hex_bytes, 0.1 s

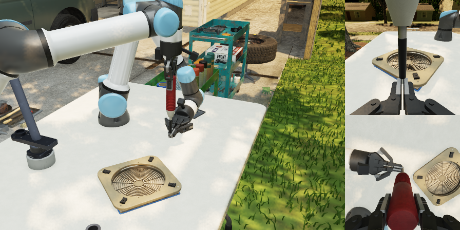R -2 417 1124, 0 100 0, -18 0 -98, 35. L 7 636 1145, -38 16 -91, -92 0 39, 2. Camera 732, 0 44 90, 100 -1 0

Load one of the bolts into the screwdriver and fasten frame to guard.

80080080080680992FB31800800800800800800FFE
